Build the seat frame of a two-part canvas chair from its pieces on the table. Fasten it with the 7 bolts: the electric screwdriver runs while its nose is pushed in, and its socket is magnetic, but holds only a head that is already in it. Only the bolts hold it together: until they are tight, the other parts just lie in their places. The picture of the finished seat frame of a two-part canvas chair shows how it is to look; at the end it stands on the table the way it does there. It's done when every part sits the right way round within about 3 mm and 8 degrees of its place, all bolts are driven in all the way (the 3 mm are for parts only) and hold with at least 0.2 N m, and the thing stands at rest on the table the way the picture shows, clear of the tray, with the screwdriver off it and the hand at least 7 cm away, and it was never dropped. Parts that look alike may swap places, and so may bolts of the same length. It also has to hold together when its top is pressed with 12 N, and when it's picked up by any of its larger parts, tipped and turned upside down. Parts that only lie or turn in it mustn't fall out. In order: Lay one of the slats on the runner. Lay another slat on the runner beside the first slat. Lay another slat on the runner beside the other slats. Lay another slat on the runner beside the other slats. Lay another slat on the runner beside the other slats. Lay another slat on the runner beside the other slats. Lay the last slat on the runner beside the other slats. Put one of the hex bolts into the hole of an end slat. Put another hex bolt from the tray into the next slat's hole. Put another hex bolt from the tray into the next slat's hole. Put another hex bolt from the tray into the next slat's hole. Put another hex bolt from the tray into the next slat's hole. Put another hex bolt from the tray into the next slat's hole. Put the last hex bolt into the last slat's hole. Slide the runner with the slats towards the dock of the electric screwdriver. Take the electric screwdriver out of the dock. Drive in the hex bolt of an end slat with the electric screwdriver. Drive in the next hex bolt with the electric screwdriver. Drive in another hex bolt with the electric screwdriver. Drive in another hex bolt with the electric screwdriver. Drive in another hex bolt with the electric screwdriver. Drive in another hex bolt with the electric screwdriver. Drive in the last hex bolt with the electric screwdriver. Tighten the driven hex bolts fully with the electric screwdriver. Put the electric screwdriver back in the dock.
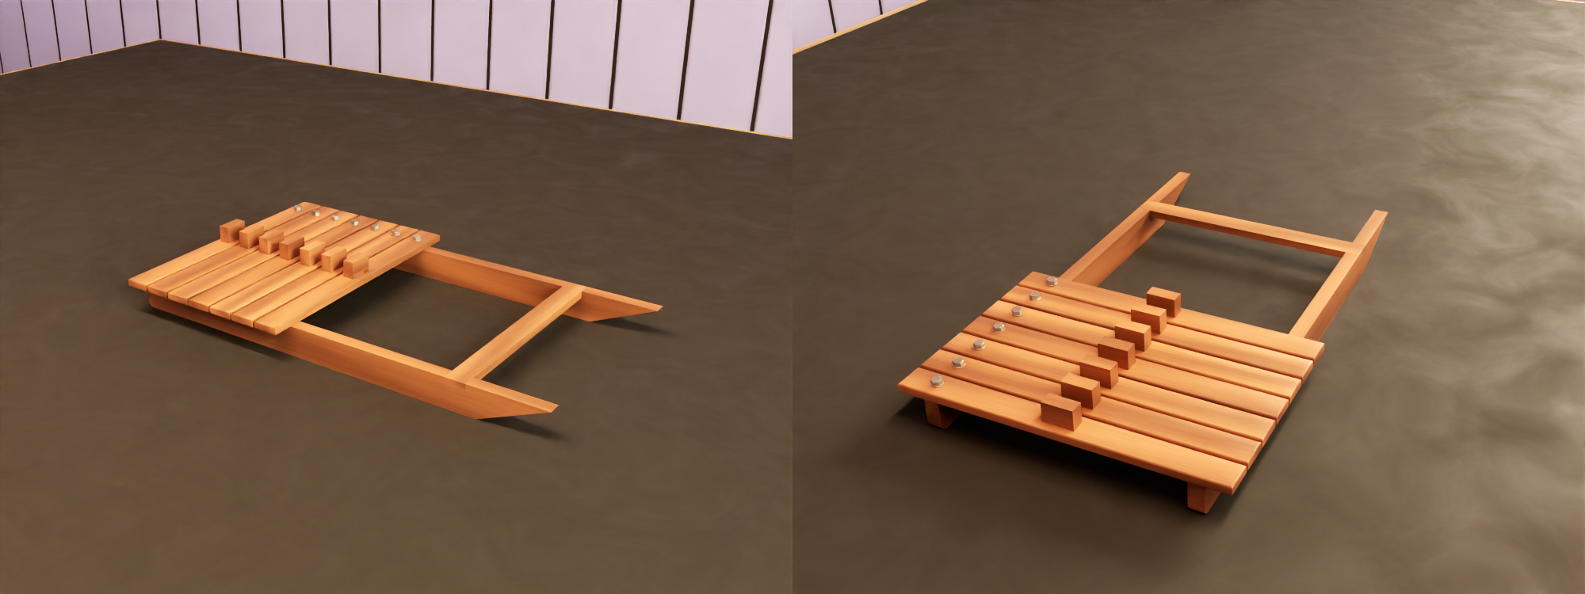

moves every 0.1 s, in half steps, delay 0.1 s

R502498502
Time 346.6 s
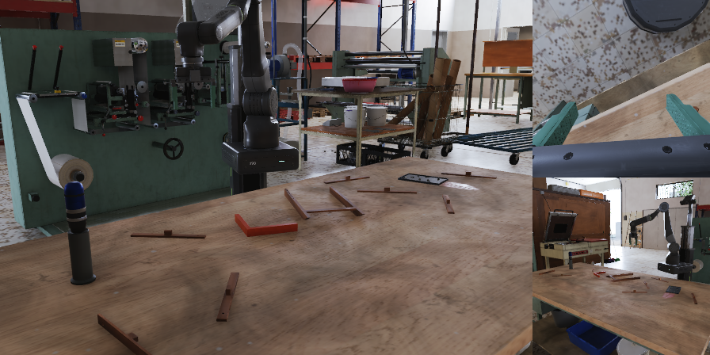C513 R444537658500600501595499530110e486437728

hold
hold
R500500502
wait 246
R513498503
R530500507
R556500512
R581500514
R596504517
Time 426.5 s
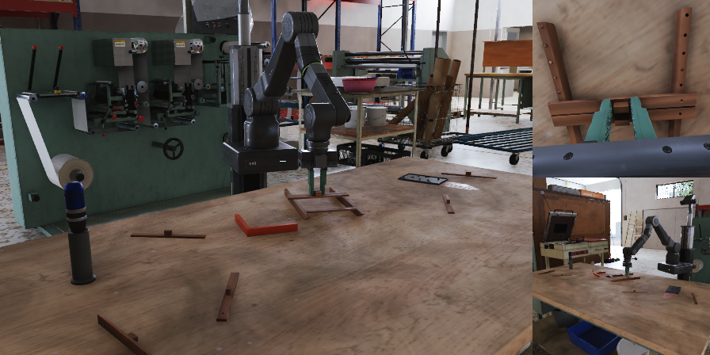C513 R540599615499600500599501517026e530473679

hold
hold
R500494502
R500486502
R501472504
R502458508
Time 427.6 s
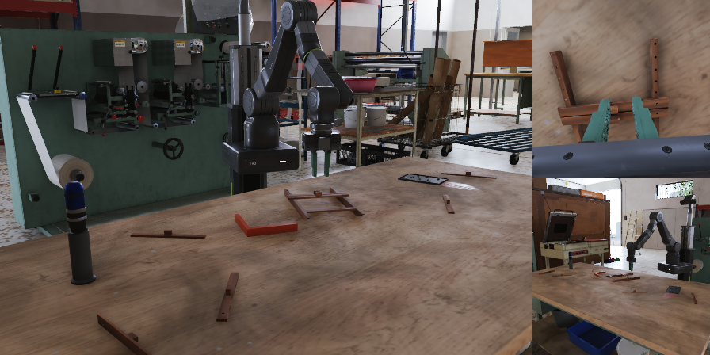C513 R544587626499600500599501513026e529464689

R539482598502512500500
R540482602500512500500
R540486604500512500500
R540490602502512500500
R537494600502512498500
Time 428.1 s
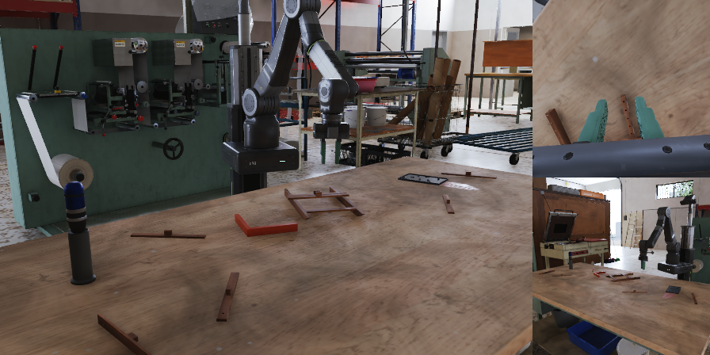C513 R555583652498600500600502502033e533453706

R539494598502512498500
R539496600502512500500
R535498590502510500500
R527498574502508498500
R520498551502506498500
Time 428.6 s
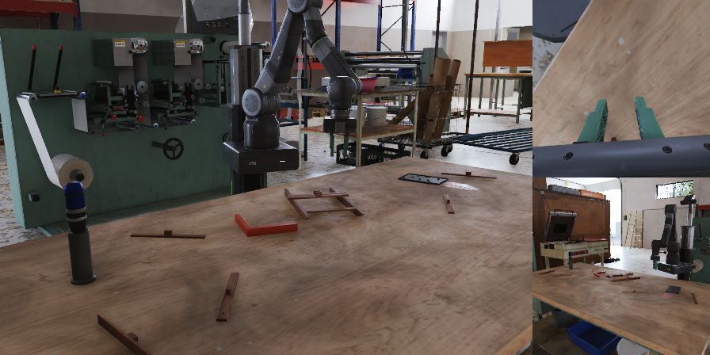C513 R565582677499600501600501491033e537447721

R514500534
R509502521500502500500
R503500512
R501500506
hold
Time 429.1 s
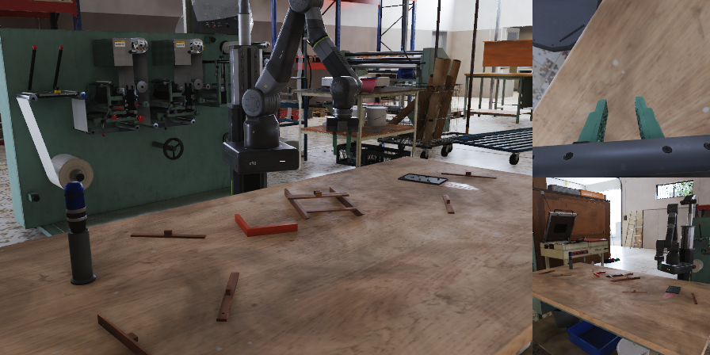C513 R568582684499600501599501489033e538446726

hold
hold
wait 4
B501499500
B503495500
B506489500
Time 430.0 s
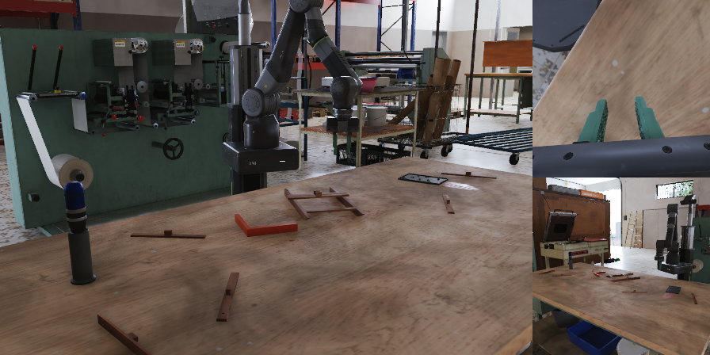C513 R568582684499600501599501489033e538446726

B509483500
B513479500
B516474500
B518469500
B521464500
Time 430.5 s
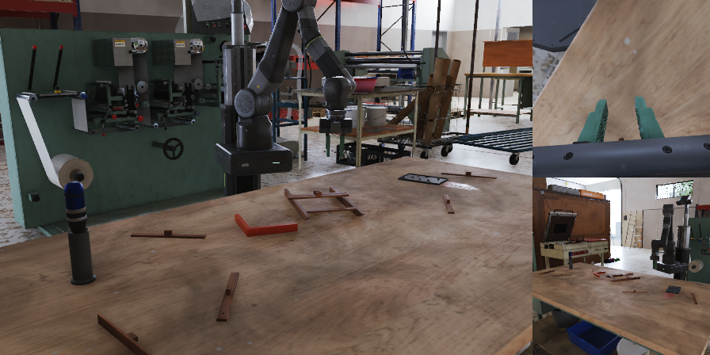C513 R560582674499600501599501489033e531446717

B524460500
B526455500
B528452500
B530448500
B532445500
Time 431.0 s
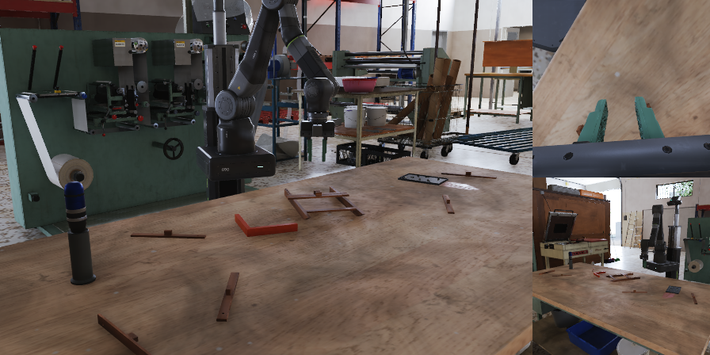C513 R542582654499600501599501489033e514446698

B534443500
B535441500
B536439500
B537437500
B538436500
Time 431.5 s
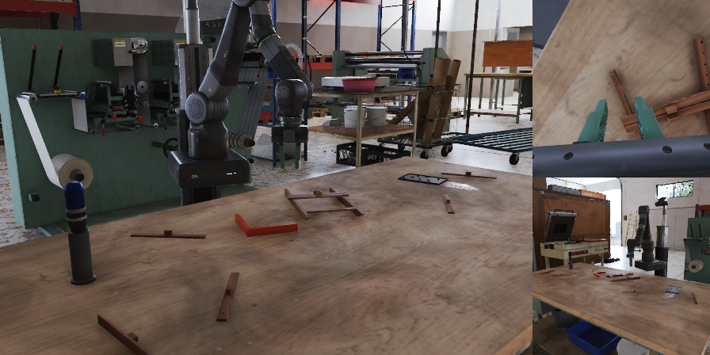C513 R517582627499600501599501489033e490446671

B538435500
B538435500
B537436500
B537437500
B536438500
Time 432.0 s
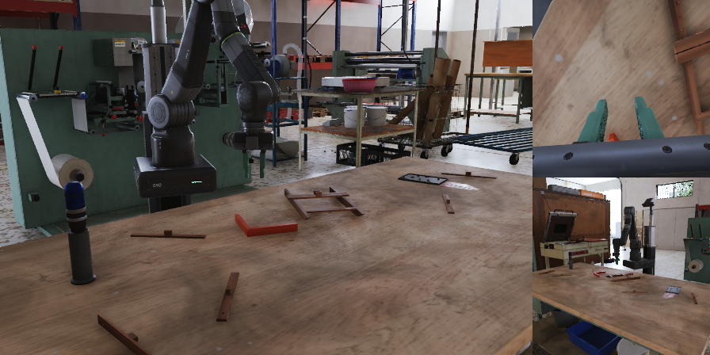C513 R491582597499600501599501489033e463446642

B535440500
B534442500
R498498502 B533445499
B531448499
B529451500
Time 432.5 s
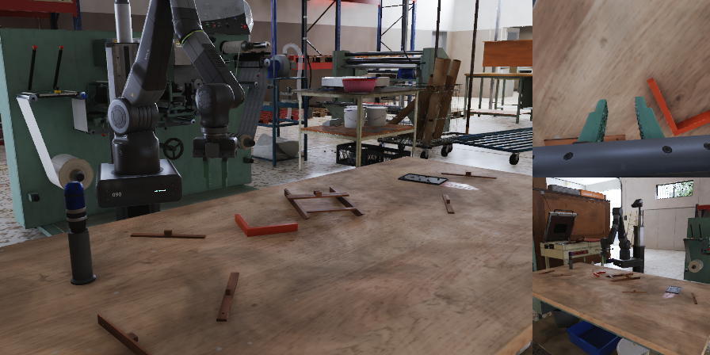C513 R466582570499600501599501489033e439446614

B526454501
B524459500
B522463500
B519468500
B516473500
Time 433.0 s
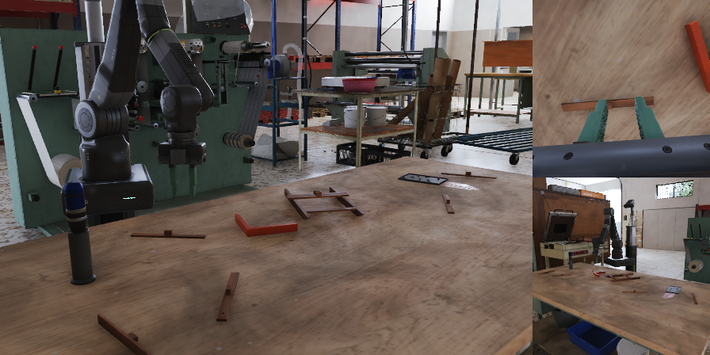C513 R449582550499600501599501489033e420446594

B513478500
B510482500
B507488500
B504493500
hold
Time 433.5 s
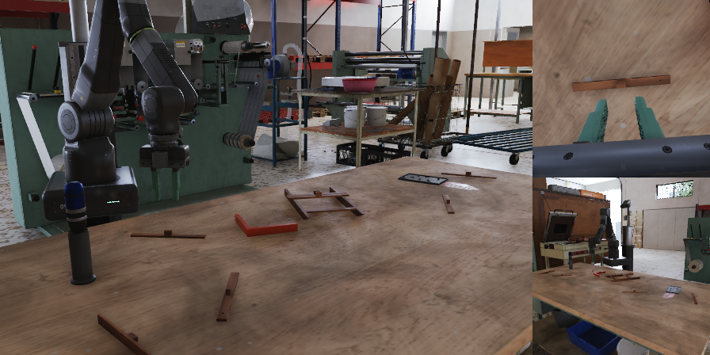C513 R441582542500600501599501489033e412446584

hold
hold
hold
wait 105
R498502500
R496518501
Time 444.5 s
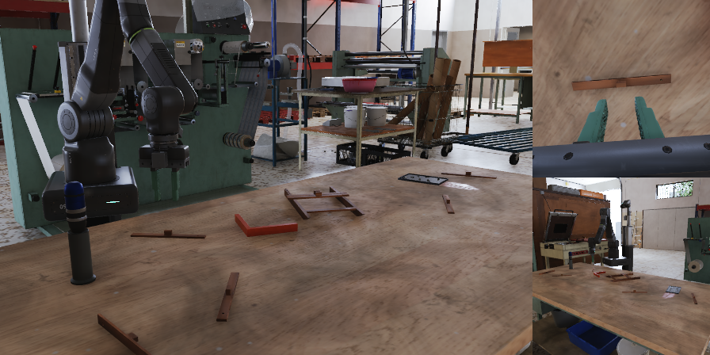C513 R441582542499600501599501489033e411446583

R496536499
R498556498
R498566500
R498566502
R498556502
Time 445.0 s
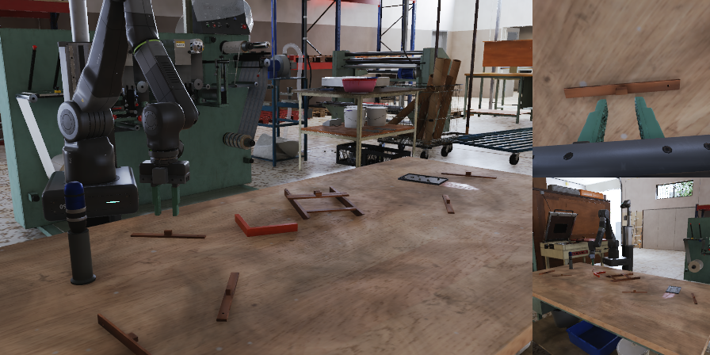C513 R441593541499600501599501489033e419452578

R497540503
R496524501
R498512500
R500506500
hold
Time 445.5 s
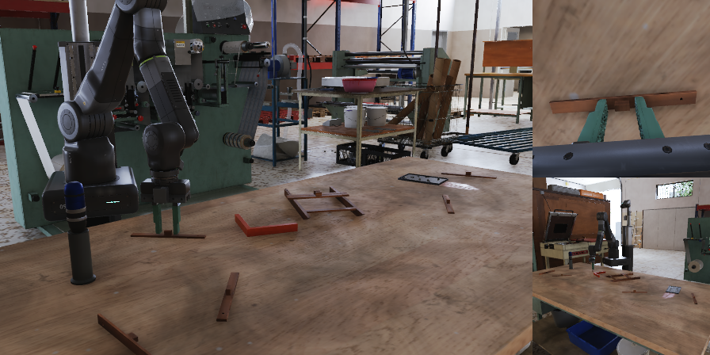C513 R441603542499600501599501489033e426459573

R498500500
R498498500500500500466
hold
hold
hold
hold
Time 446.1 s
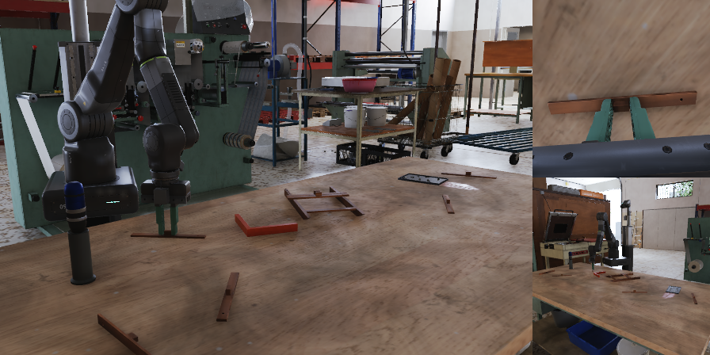C513 R441604541499600501599501489017e426459573

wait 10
R498494500
R498476500
R501456506
R514440517500498498500
R534440531
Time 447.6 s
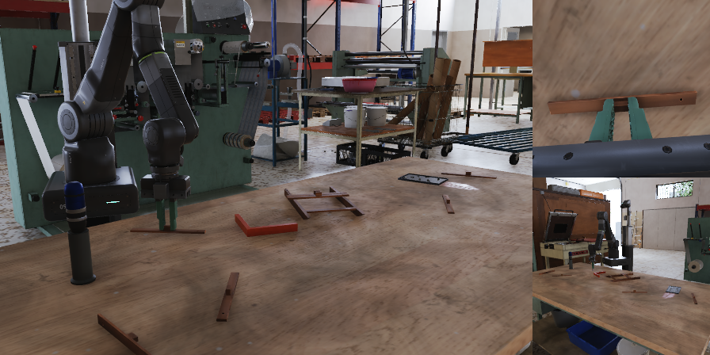C513 R441599542499600501599501489016e423456575

R556452549500496500500
R572466562500494500500
R577476568502492500500
R580482570502492500500
R580488572500494500500
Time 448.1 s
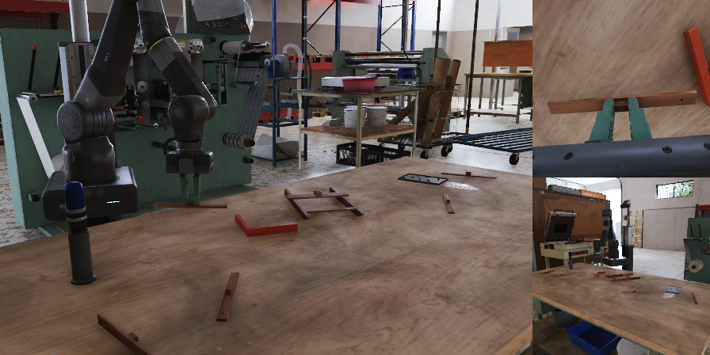C513 R457588555500600500600500493016e422450589

R582490571500494500500
R584490571502494498500
R584490569502494498500
R581492568500492500500
R579496566500492500500
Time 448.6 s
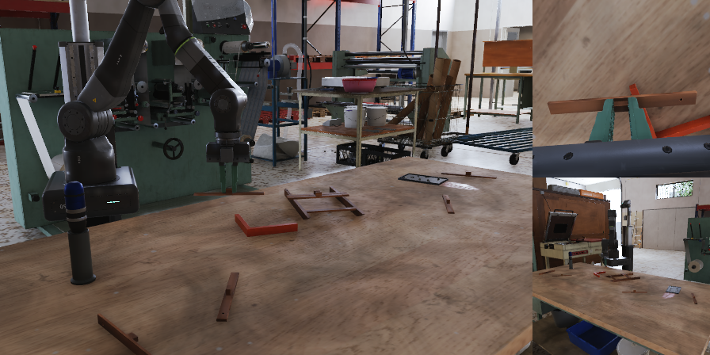C513 R479585574499600500600501499016e430453601

R579496566502494498500
R579496566502494498500
R581496568500492500500
R581500568500492500500
R581502568500494498500
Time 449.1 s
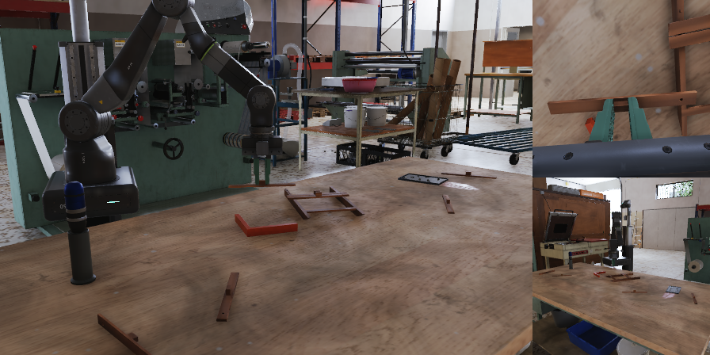C513 R501584591499600500600501506016e439459611

R578504570502494498500
R578504572502494500500
R578504572500492500500
R578506572500492500500
R573508567500494498500
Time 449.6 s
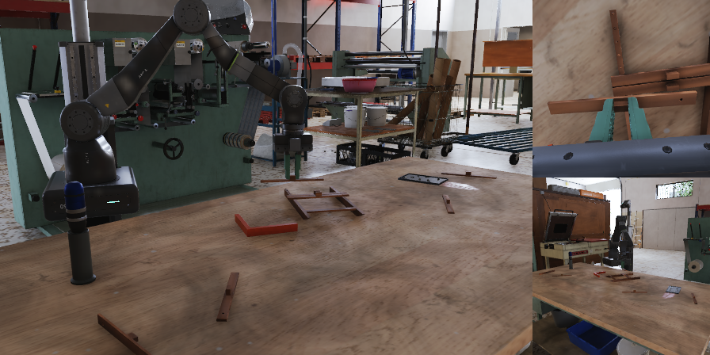C513 R523585610499600500599501512016e450470621

R560518554502496498500
R543524537502496498500
R525526519
R510522508
R500514502
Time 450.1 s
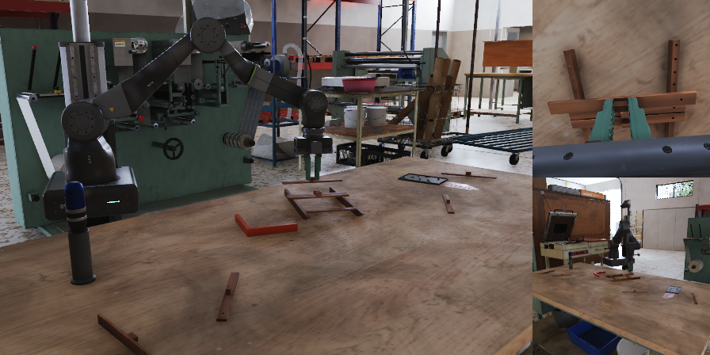C513 R538591623499600500599501516016e459482628

R498508500
hold
hold
hold
hold
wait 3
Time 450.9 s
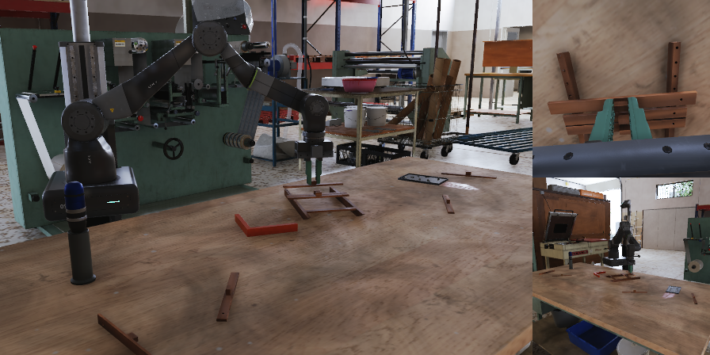C513 R538593623500600500599500516016e460484628

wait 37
R500500498
R500510490500500502500
R502520481
R502522481500500502500
R501520487
R500514492
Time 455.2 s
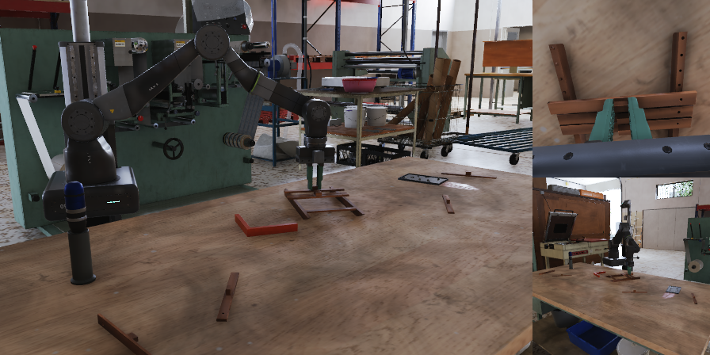C513 R539597620498600500599502516016e461487627

R501508496
hold
hold
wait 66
R498502498500500502515
R498502498500500502510
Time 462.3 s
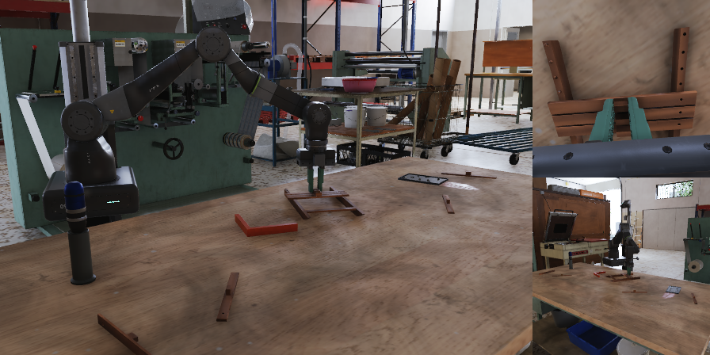C513 R539599620499600500599501516016e462488627

hold
hold
hold
R498498500
R498496500
R498490500
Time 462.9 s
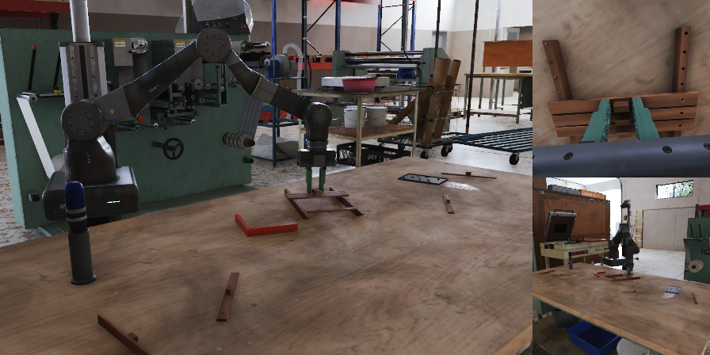C513 R539599620498600500599502516026e463488626

R500482498
R496466493500502500500
R491454479500506500500
R481450451500514498500
R472458424500522500500
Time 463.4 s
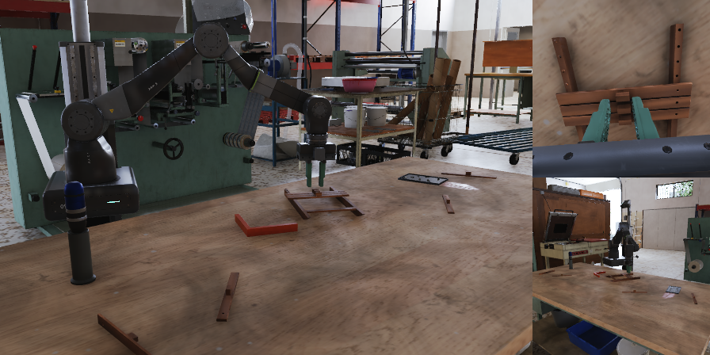C513 R539593618498600500599502514026e460484625

R466468405500528500500
R465478399500532500507
R464482397500532500500
R466482397500532500500
R467484399498532500500
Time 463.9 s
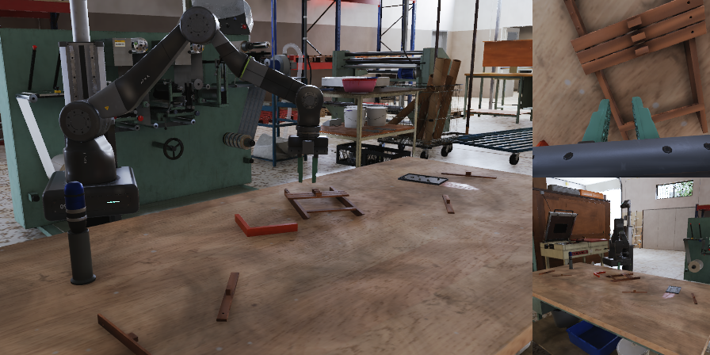C513 R530585594499600501599501489026e455475612

R465488401498532500500
R464492404500532500500
R464492404500534500500
R463492402498534500500
R463494400498532500500
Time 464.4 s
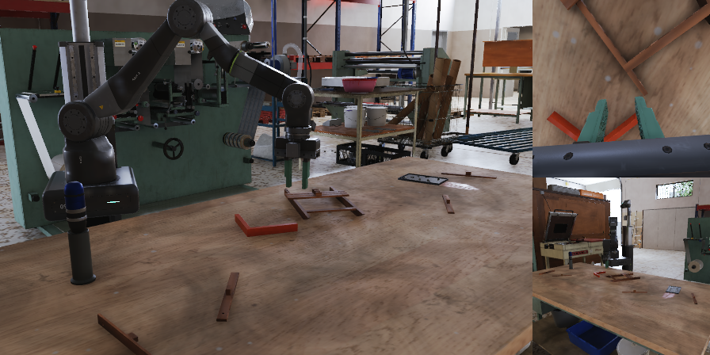C513 R521582567499600501591502459033e450472598

R463494400500532500500
R463494400500532500500
R463496400498532500500
R461498400498532498500
R461500400500532498500
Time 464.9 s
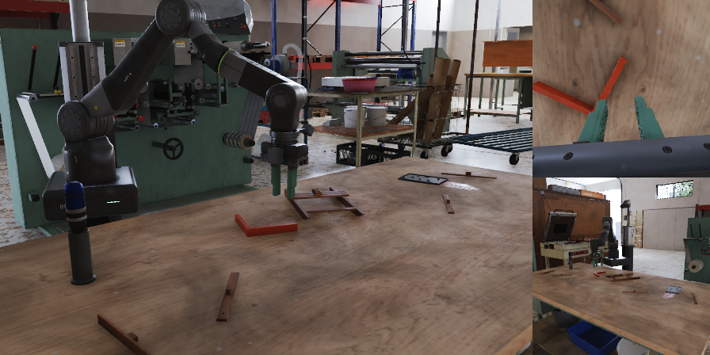C513 R512581540499600501575502434033e447473583

R461498400500532500500
R463500400498532500500
R465498399498532500500
R465498399500532500500
R465500399500532500500
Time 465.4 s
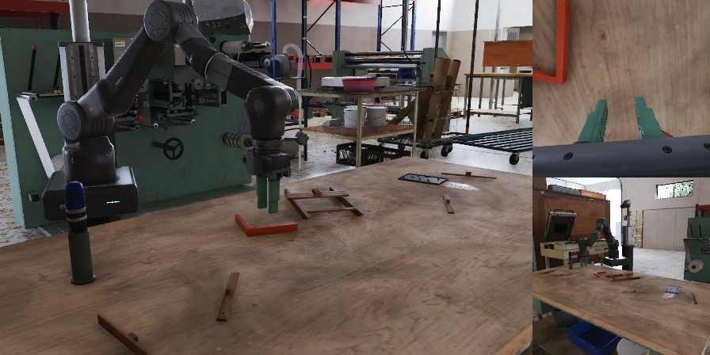C513 R502581512499600501552501415033e443477568

R465504399498532500500
R463506400498532498500
R463508402498532498500
R461508402500532500500
R464510404500532500500
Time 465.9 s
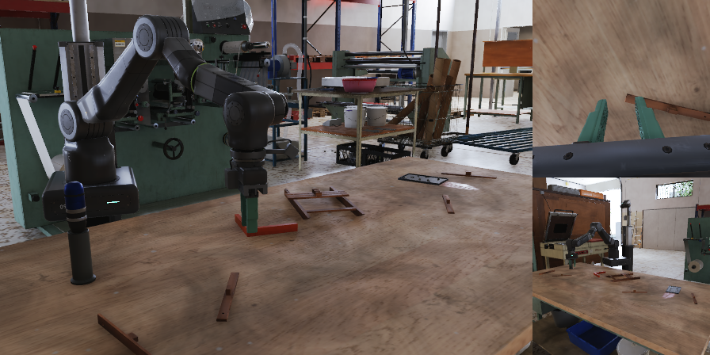C513 R492583485500600501524501403033e440487553

R464510406498530500500
R472514422498524500500
R479518443500518498500
R486520466500512498500
R492516483498506500500
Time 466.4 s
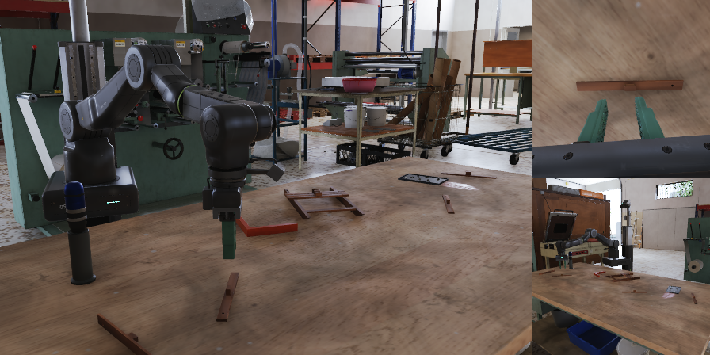C513 R484587463500600501500501400033e437504539

R495512495
R496508499
hold
hold
R498498502
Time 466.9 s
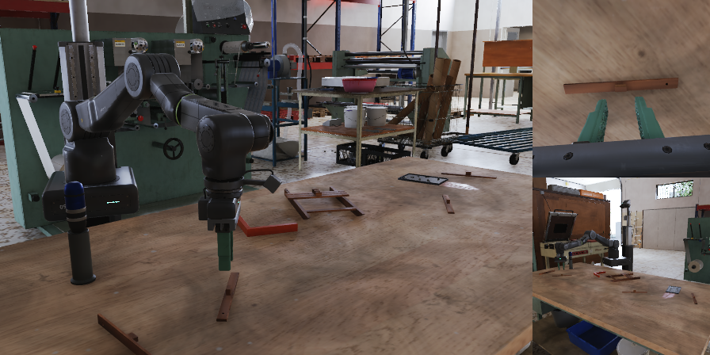C513 R483590460500600500497500400033e437508538

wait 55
R498510502
R501526504500502498500
R502542502500504498500
R502548500500504500500
R500542500500504500500
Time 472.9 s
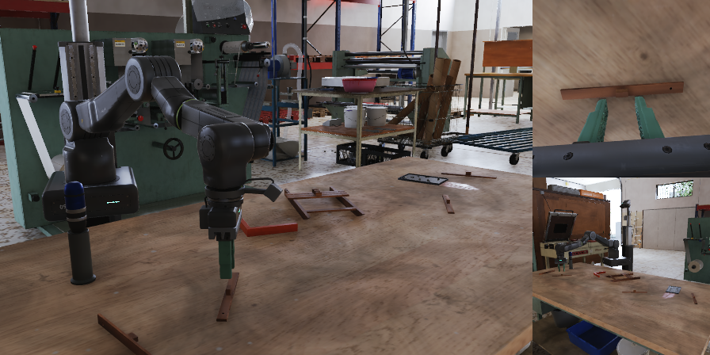C513 R484596460500600500496500400033e438510537

R500530500
R498516500
R498510502
hold
hold
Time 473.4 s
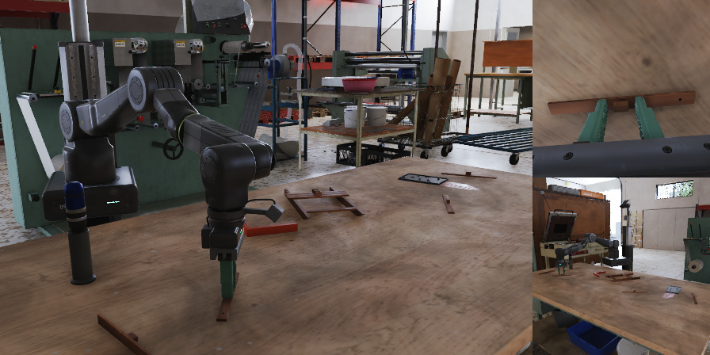C513 R484604460500600500494500400033e439515536

R498498500500500500466
hold
hold
hold
hold
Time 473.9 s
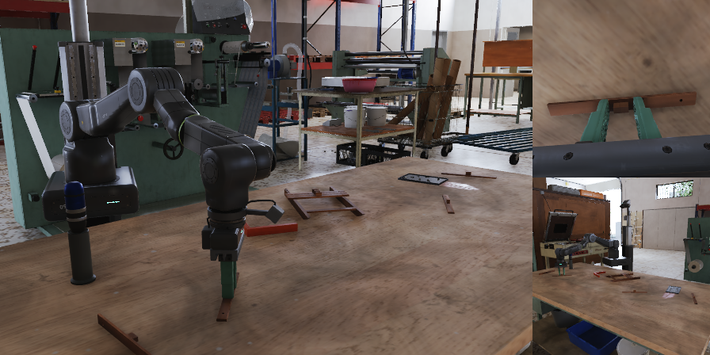C513 R485604460500600500494500400019e439515536

hold
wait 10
R497486503
R497466505
R502448516500496500500
R509442537500488500500
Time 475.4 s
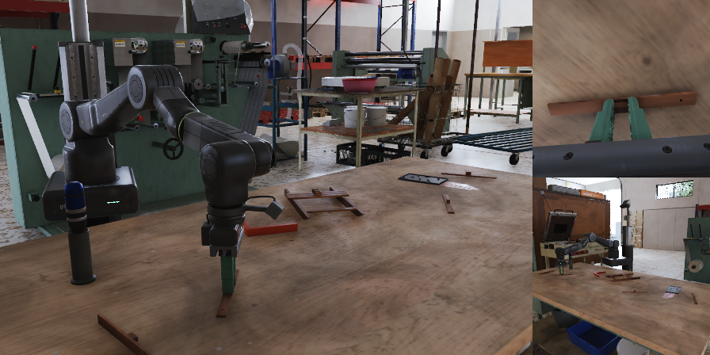C513 R484601460500600500494500400016e438513537

R518444561500480500500
R527454582500474500500
R532468593500472500500
R533476599500470500500
R530482602502468500500
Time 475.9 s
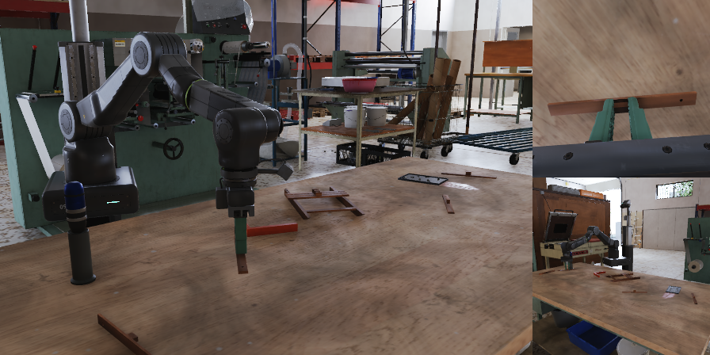C513 R490589477500600500513500401016e440494548

R526484603502468500500
R526486605500468500500
R530486606500468500500
R532488605500468500500
R530490606502470500500
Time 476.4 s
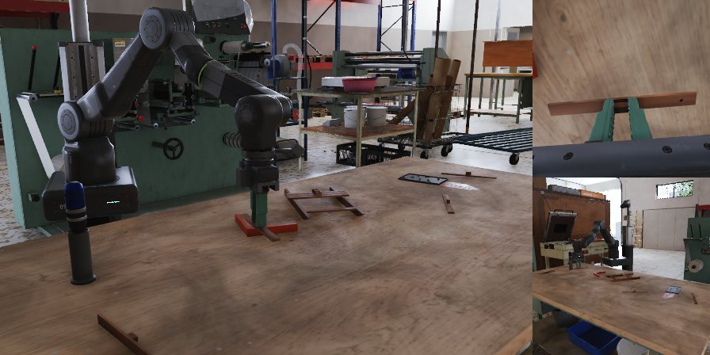C513 R499585505500600500541500409016e443480564

R529492606502470500500
R529492606500468500500
R528494604500468500500
R530496604500468500500
R532496603502468500500
